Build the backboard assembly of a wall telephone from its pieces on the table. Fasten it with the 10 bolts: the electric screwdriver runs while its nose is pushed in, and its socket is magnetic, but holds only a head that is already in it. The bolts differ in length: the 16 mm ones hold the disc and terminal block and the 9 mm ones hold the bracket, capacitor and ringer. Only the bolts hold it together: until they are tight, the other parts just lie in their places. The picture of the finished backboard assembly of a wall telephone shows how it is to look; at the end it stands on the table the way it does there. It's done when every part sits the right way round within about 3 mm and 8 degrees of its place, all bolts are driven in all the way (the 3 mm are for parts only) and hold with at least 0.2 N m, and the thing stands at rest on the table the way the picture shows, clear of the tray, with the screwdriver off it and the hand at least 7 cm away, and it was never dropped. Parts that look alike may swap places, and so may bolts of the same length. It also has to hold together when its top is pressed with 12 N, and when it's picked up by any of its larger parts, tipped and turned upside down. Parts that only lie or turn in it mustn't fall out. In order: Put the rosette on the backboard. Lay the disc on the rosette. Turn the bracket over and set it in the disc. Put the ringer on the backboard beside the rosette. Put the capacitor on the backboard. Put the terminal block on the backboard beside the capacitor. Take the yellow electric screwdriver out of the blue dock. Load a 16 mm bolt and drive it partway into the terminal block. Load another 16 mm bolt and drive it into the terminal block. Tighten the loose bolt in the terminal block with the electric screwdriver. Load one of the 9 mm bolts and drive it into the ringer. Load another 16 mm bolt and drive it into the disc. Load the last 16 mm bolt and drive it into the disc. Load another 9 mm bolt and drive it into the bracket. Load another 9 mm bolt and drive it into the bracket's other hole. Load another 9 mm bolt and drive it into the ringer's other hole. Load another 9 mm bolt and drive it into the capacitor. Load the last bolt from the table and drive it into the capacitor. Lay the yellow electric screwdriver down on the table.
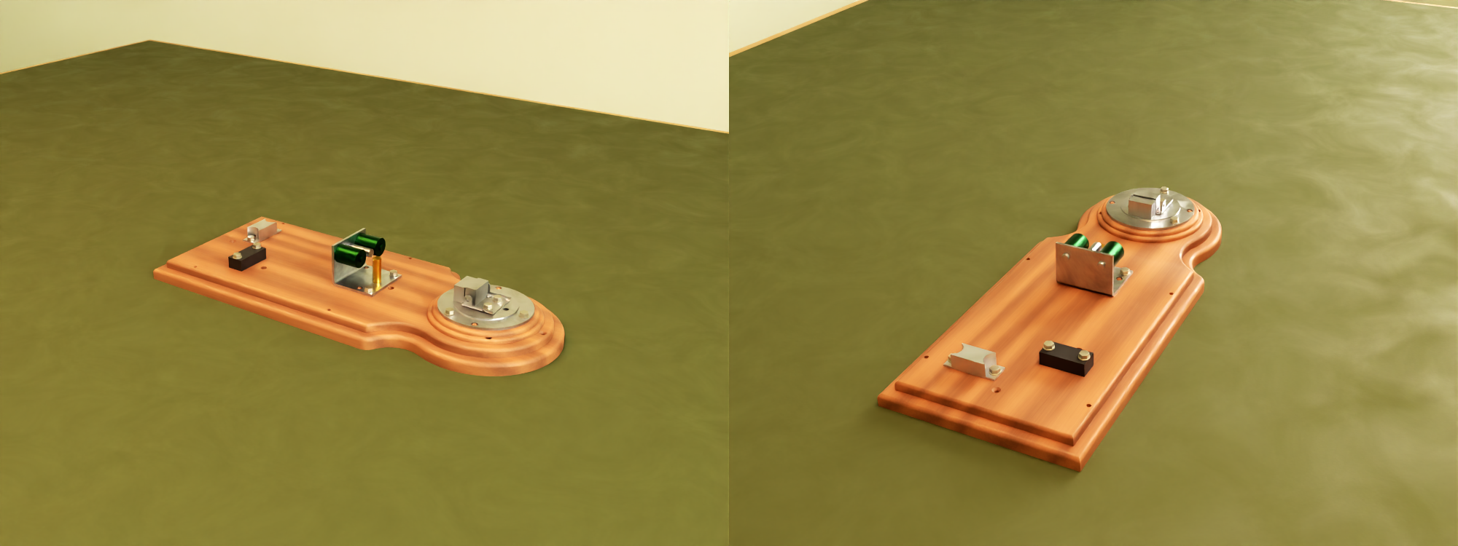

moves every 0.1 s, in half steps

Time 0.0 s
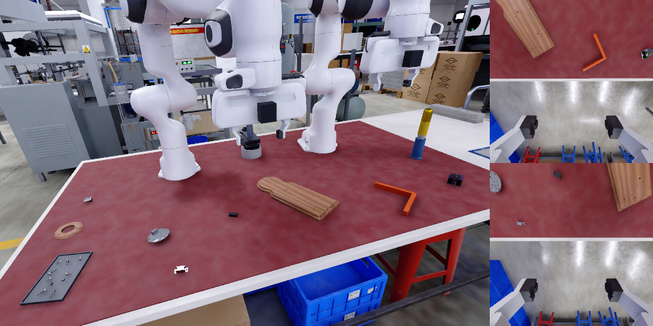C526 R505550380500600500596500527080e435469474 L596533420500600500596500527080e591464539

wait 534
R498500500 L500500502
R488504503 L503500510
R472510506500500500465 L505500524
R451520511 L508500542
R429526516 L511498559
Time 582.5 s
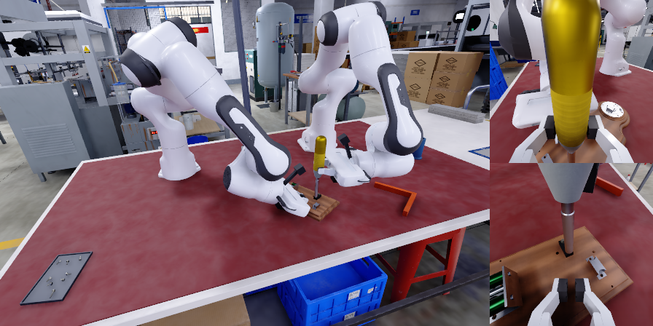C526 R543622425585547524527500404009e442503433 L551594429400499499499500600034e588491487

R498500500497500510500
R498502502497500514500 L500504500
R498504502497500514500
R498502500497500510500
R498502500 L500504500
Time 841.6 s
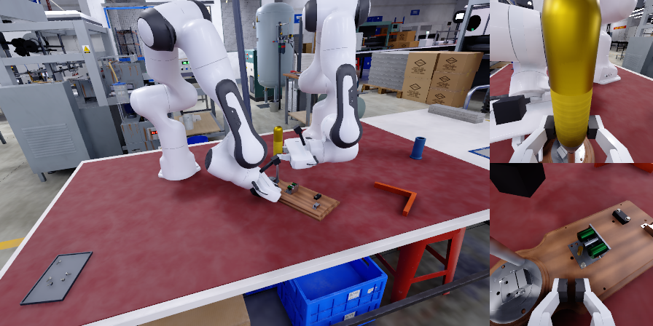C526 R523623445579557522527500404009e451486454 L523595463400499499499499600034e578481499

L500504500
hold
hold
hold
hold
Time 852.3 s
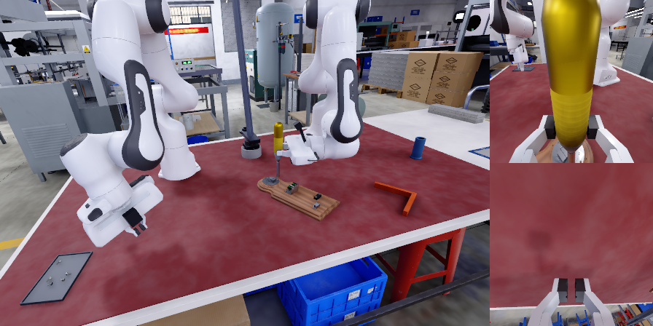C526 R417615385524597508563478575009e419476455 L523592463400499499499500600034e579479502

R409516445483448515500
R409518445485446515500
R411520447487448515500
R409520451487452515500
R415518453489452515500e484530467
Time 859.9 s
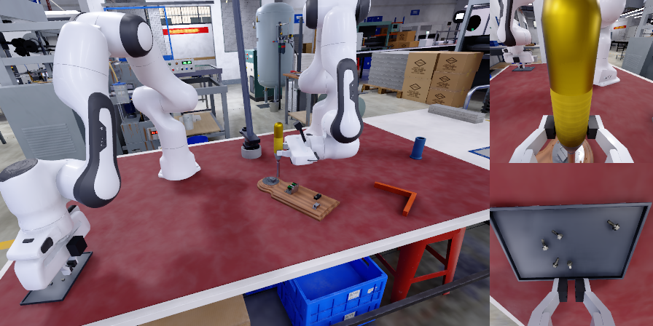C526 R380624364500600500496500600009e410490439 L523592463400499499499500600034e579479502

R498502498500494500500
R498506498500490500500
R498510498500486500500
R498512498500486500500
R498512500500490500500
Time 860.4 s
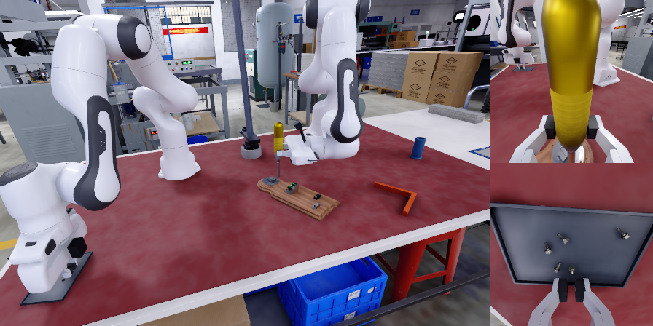C526 R380626363500600500486500599009e408492438 L523592463400499499499500600034e579479502

R500510500500494500500
R500506500
R500504500
R500502500
R500504500
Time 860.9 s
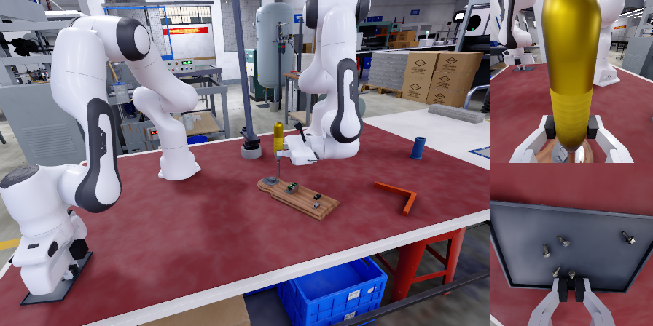C526 R380627363500600500484500599009e408493437 L523592463400499499499500600034e579479502

hold
R500504500
R500502500
hold
hold
R500500500500500500491
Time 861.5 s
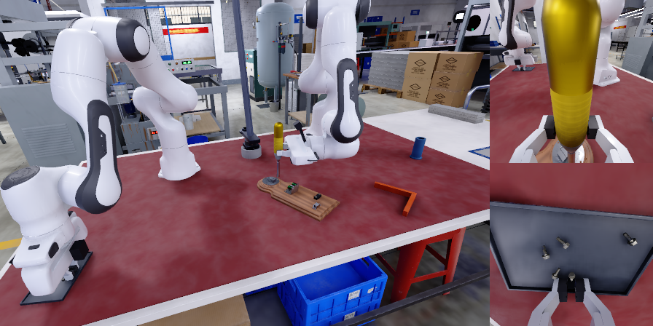C526 R380628363500600500484500599009e408493437 L523592463400499499499500600034e579479502

hold
hold
hold
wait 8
R500500500500500500509
R500496500
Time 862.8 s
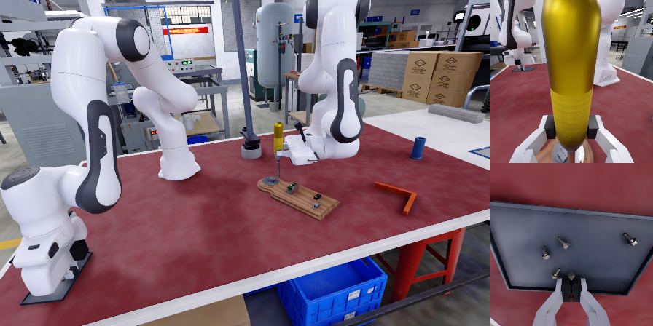C526 R380628364500600500484500599002e408493437 L523592463400499499499500600034e579479502

R500492500
R500482498500500500509
R498476498
R498476498500500500509
R500484502
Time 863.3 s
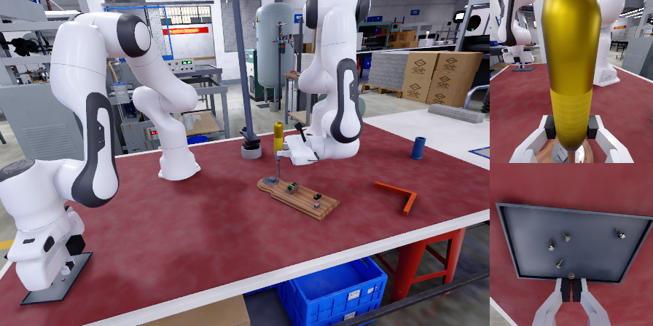C526 R380623363500600500484500599003e408490439 L523592463400499499499500600034e579479502

R500494502
R500498500
hold
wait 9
R504498502500502500500
R512494505502510496500
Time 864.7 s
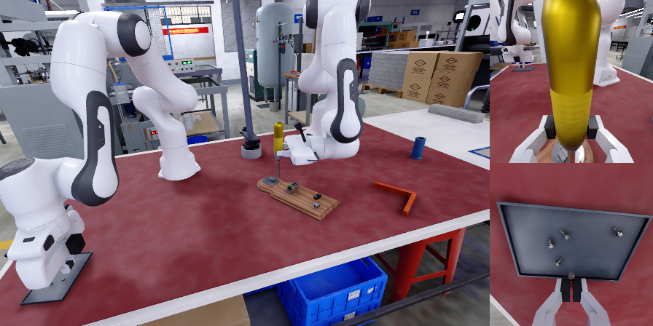C526 R380623363500600500484500599003e408490440 L523592463400499499499500600034e579479502

R527490512503520490500
R543484520509534483500
R562478528513548477500
R574472534518558473500
R584472539522564471500
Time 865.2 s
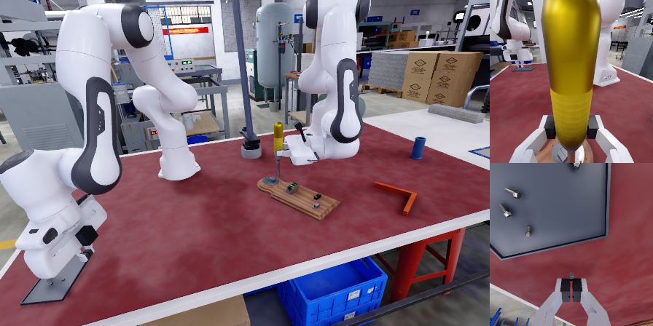C526 R393618369517598506520491598003e410485445 L523592463400499499499500600034e579479502

R591468543528566468500
R593468543532566470500 L498496500
R590470539536562472500 L498488500
R586474537541558474500 L494478492
R582476539543556473500 L485466479
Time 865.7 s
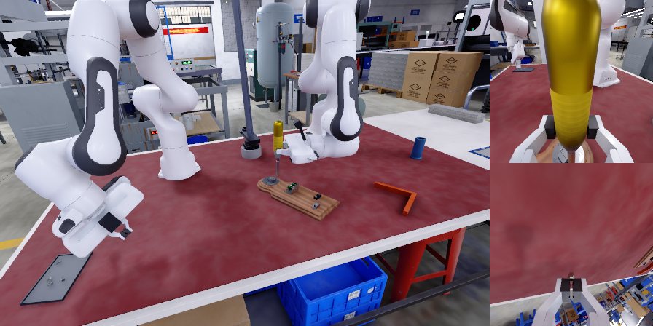C526 R416610380547587515564455563003e412479451 L522589462400499499499500600034e580477504

R582478539545554475500 L474462463
R580482539549552477500 L463462448
R578482540553550477500 L454468435
R580484539555546479500 L448470425
R584486539557542479500 L443472421
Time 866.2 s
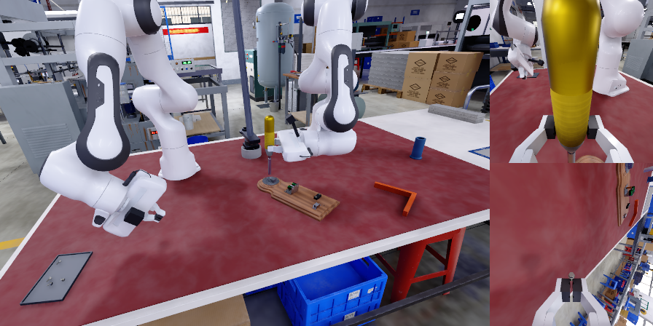C526 R437605390571567521568427502003e414478453 L512580448400499500500499600034e578477506

R584490537559540481500 L443472419498498500500
R582494537563538480500 L445472419e473516484
R580496537565532480500 L447472421
R580498539567530482500 L445472423
R583500541571526482500 L445472423
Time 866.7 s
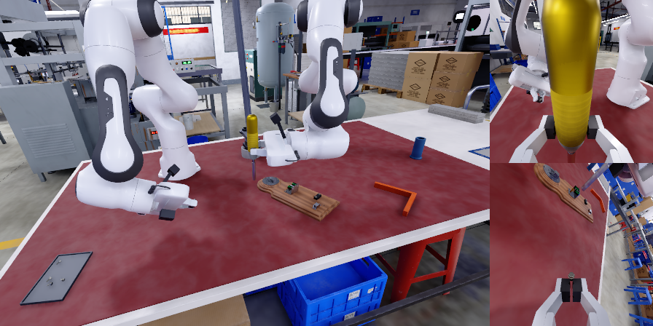C526 R459604400588540526547436440003e416480449 L498573427400499500500500600034e572482500

R587504545575522482500 L446476433
R585506543575518482500 L455486451
R581506541569514484500 L464496468
R570506534563510486500e518536463 L473502482
R558506527553506489500 L481504491
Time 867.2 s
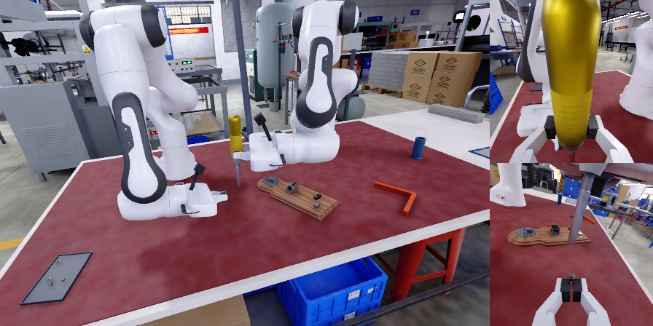C526 R481605411596510528529483406003e420489440 L486570415400499499499500600034e568487496

R541504518538502492500 L490504495
R525502511522502495500 L494504498
R510502505
R502502502502500498500
R498500500
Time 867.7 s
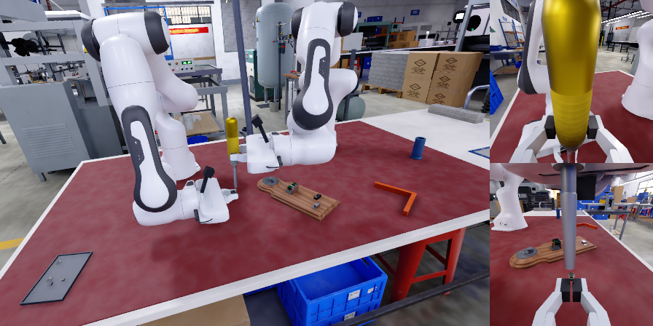C526 R487606414596500527527500404003e421492436 L485571414400499499499500600034e567488495

hold
hold
hold
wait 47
L500502500
L502506500
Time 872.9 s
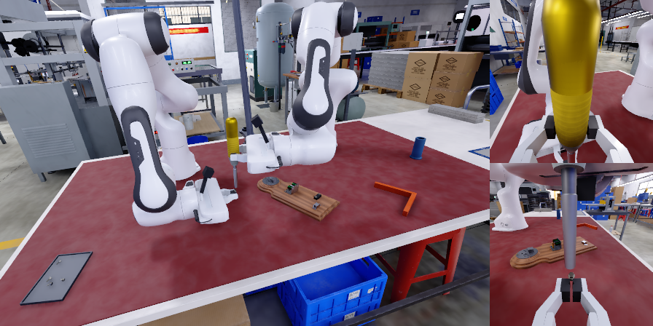C526 R487605414596500527527500404003e421493436 L485571414400499499499500600034e567488495

L502510500
L500510500
L498510500
R500500500500500500509 L500508500
L502508500
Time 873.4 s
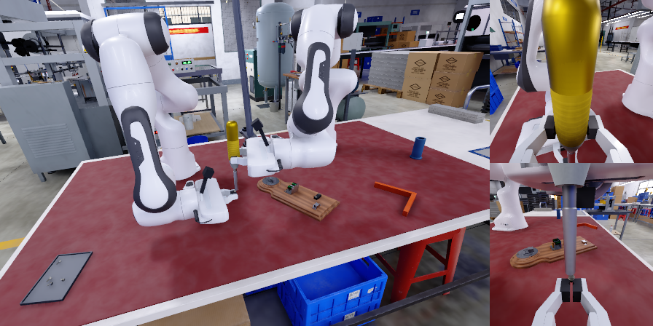C526 R486606414596500527527500404003e421493436 L485574414400499499499500600034e566489494

L500504500
L500500500
L498496498
L496494498
L494494498
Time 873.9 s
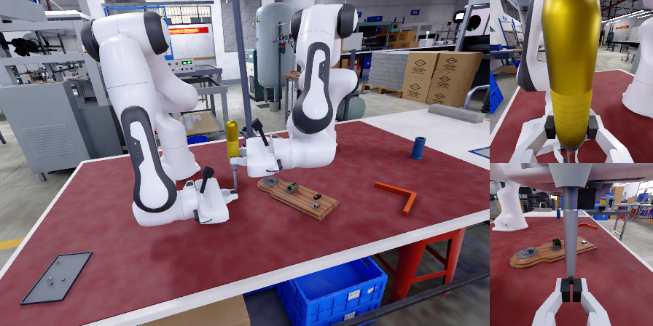C526 R487605414596500527527500404003e421493436 L485573414400499499499500600034e566489494

L494498498
R500500500 L496502498
L498506500
L500506500
L500506498
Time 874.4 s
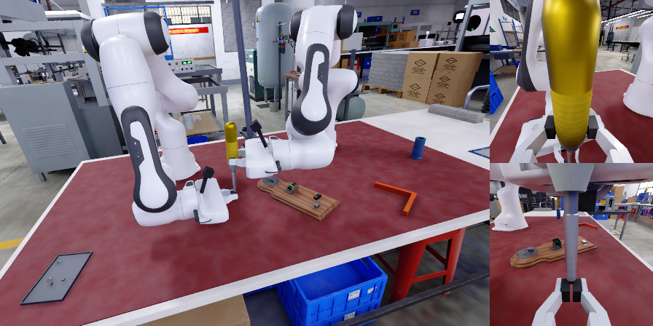C526 R486606414596500527527500404003e421493436 L484574414400499499499500600034e566490493

L500506498
L500506500
L500506500
L500506500
hold
L500502502
hold
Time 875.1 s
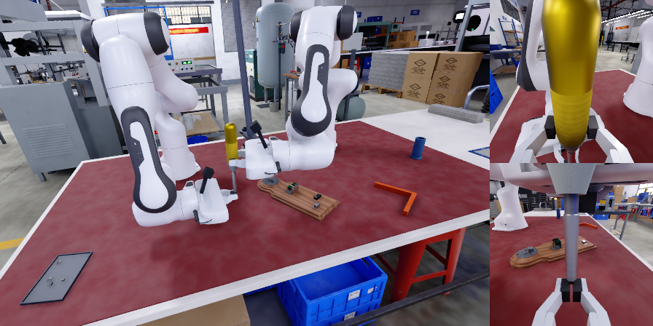C526 R486606414596500527527500404003e421493436 L484575414400499499499500600034e566490493

L500500500
L500500500
hold
hold
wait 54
R500498500500500500515
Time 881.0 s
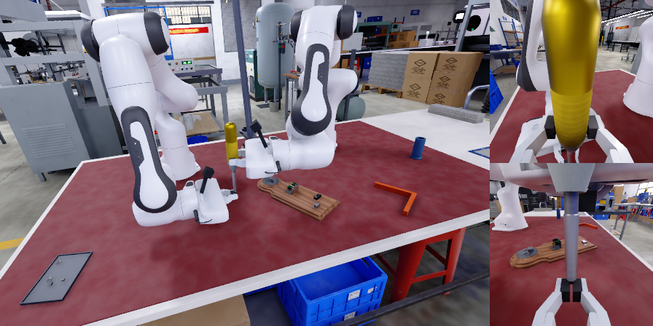C526 R486606414596500527527500404003e421493436 L484574414400499499499500600034e566490493

R500498500500500500512
hold
L500500500
hold
R500502500
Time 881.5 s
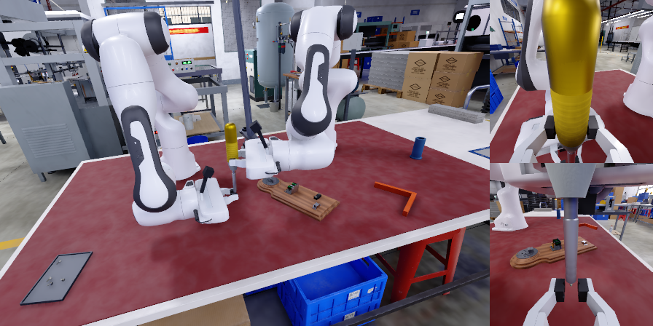C526 R487605414596500527527500404015e421492437 L484575414400499499499500600034e566490493

hold
hold
L502498500
L508496502
R502496504 L516494507
R505488512498500504500 L525492517500498500500
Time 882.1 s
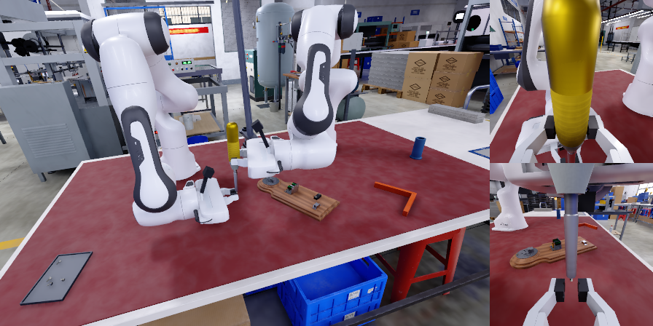C526 R487605414596500527527500404015e421492437 L486574414400499499499500600034e567489494

R509474523498500508497 L534494530500496500500
R516460537497500512509 L539500546500494500500
R525454551495500516500 L544506562500492500500
R530452562493500518500 L547512577502488500500e515462543
R530462568493500520500 L549518587502486500500
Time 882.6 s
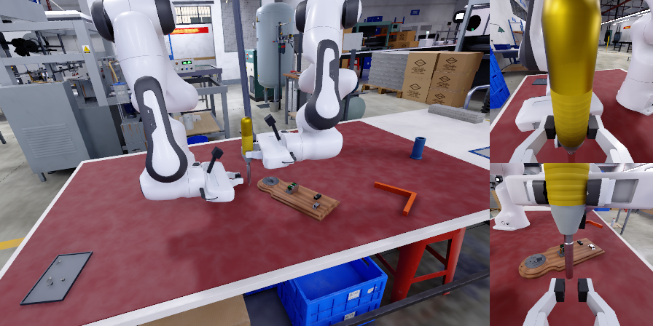C526 R492596425596512526527500404015e425478453 L496575428400499491491500600034e571481502

R530478568495500522500 L547520593500488500500
R528502568495498522497 L549522593500488500500
R526526569493498520500 L549524593500486502500
R526548569493500520500 L547526585500488502500
R528564566493500522500 L538530574502490500500
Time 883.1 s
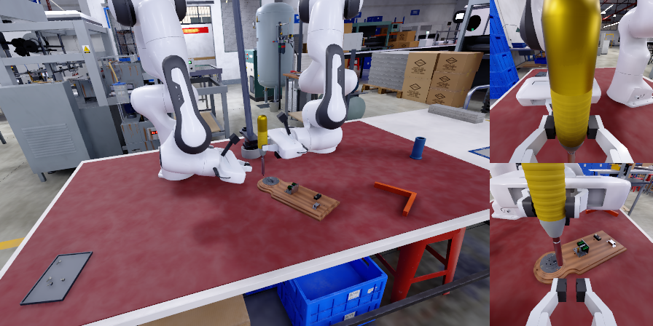C526 R499598443591531525527500404011e431471468 L509581452403499477477500597034e577473512

R528576565495500522497 L529532556502492500500
R527584559495500518500 L518532537
R523580549497500514504 L509528518
R514564533497500512500 L504524506500500500500
R507542516 L502518500
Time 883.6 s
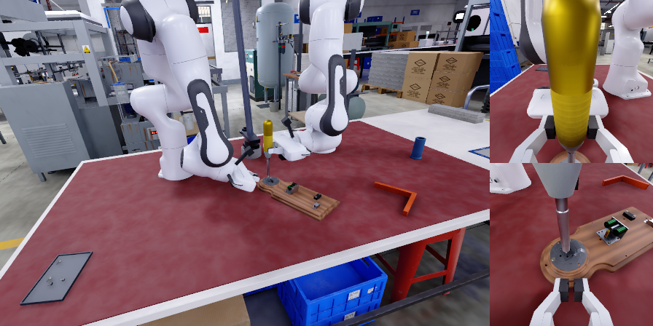C526 R505618457586546524527500404009e441480456 L514589461404499473473500596034e576475509

R502522506500500504497 L500510500
R502510500
L500500500
R500502500500500500504
hold
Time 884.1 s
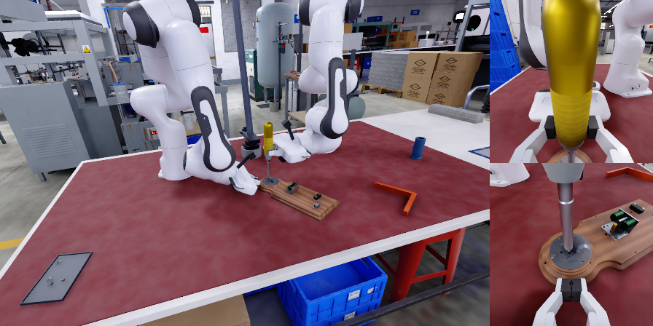C526 R506621457585547524527500404002e443482454 L514591461404499473473500596034e575476508

hold
hold
hold
hold
hold
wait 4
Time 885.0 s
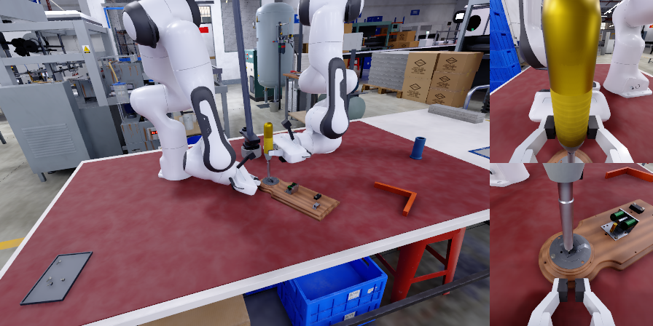C526 R506621457585547524527500404008e443482453 L514591461404499473473500596034e575476508

hold
hold
hold
hold
hold
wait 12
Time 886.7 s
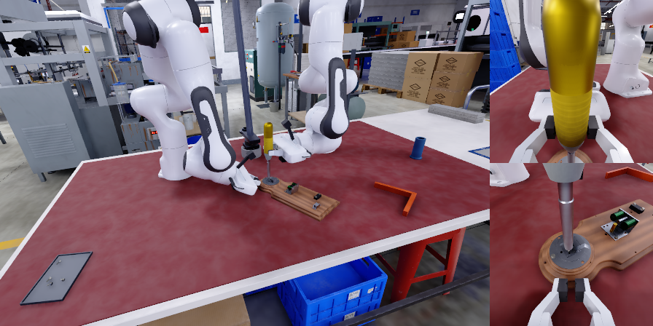C526 R506621457585547524527500404008e443482453 L514591461404499473473500596034e575476508

hold
hold
hold
hold
hold
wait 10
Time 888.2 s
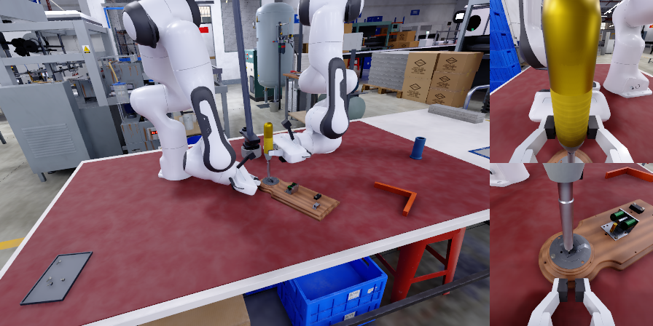C526 R506621457585547524527500404008e443482453 L514591461404499473473500596034e575476508

hold
hold
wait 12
L500500500
hold
L500502498
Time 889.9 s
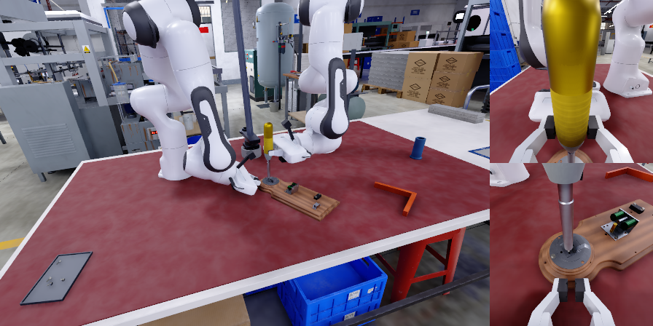C526 R506621457585547524527500404008e443482453 L514591461404499473473500596034e575476507

L500502498
L500504500
hold
L500502500
L500502500
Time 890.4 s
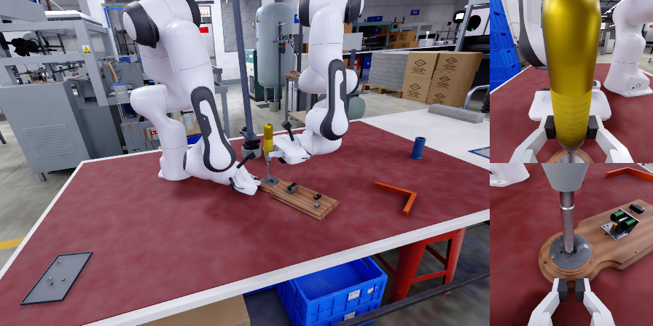C526 R506621457585547524527500404008e443482453 L514592460404499473473500596034e575477506

L500504500
L500504500
hold
L500502500
hold
